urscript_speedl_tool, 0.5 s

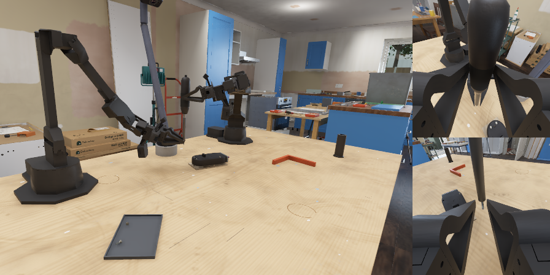R -82 218 847, 94 34 -1, -2 4 -100, 16. L -69 60 845, -95 31 4, 3 -3 100, 32. Camera 337, 1 23 97, 100 -4 0

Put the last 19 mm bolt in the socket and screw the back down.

speedl(in_tool([-0.011, 0.000, -0.028, 0.00, 0.00, 0.00]), a=5) # right
rq_move(192) # right
speedl(in_tool([0.014, 0.000, -0.005, 0.00, 0.00, 0.00]), a=5) # left
rq_move(172) # left
